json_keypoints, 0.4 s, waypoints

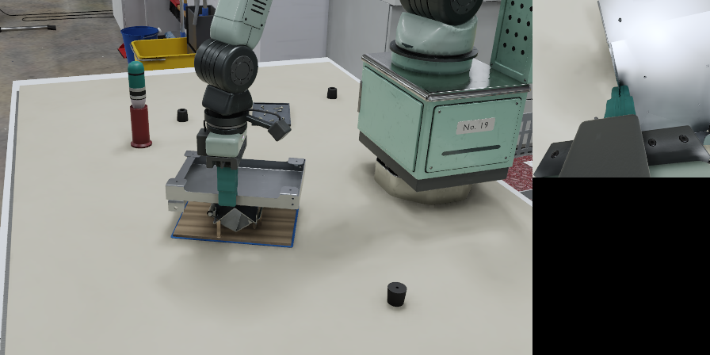R 438 106 85, 0 1 -100, -43 -90 -1, 1. Camera 674 1009 591, -28 -85 -45, -95 31 2
{"arm": {"points": [438.2, 104.5, 205.2, 442.5, 115.1, 85.3, 433.5, 96.2, 85.1]}}

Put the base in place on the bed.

{"arm": {"points": [439.0, 105.5, 203.9, 442.6, 114.7, 83.9, 434.0, 96.7, 83.9]}}
